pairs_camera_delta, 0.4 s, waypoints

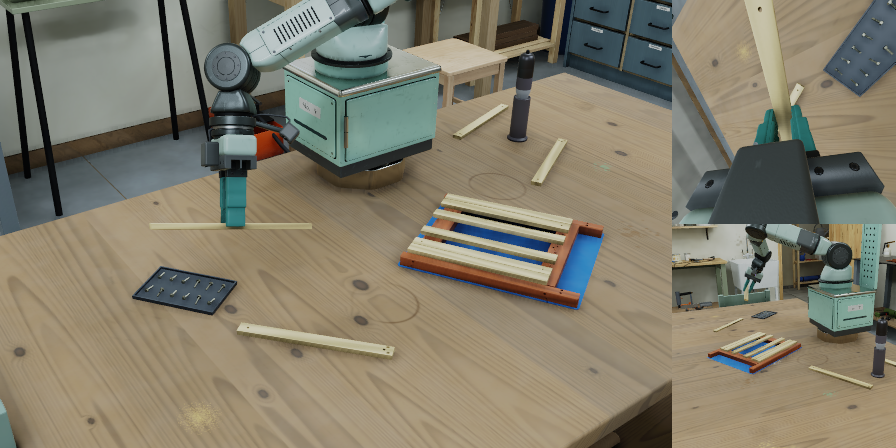R -156 -8 1211, 0 100 2, -37 -2 93, 21. Camera 778, 0 -87 -50

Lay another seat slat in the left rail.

position x=+121 y=+15 z=-109 rotation rx=-13.8 ry=-1.1 rz=-0.5 grip=-21
